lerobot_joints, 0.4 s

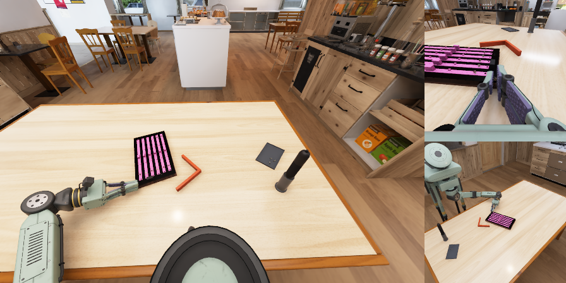R joints -113 61 79 88 47 97 83, 525 305 33, 41 -86 -31, -90 -44 1, 6. Torso joints 587. Base. Head -2 45. Camera 237 -3 559, 71 -2 -71, -4 -100 0
{"j1.pos": -113.3, "j2.pos": 60.9, "j3.pos": 79.5, "j4.pos": 87.5, "j5.pos": 46.9, "j6.pos": 97.0, "j7.pos": 83.2, "grip.pos": 5, "t1.pos": 586.6, "forward.pos": 0.0, "left.pos": 0.0, "turn_left.pos": 0.0, "pan.pos": -2.0, "tilt.pos": 45.1}

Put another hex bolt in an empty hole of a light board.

{"j1.pos": -114.2, "j2.pos": 62.8, "j3.pos": 79.5, "j4.pos": 90.8, "j5.pos": 48.8, "j6.pos": 95.3, "j7.pos": 81.0, "grip.pos": 5, "t1.pos": 586.8, "forward.pos": 0.0, "left.pos": 0.0, "turn_left.pos": 0.0, "pan.pos": -2.0, "tilt.pos": 45.1}
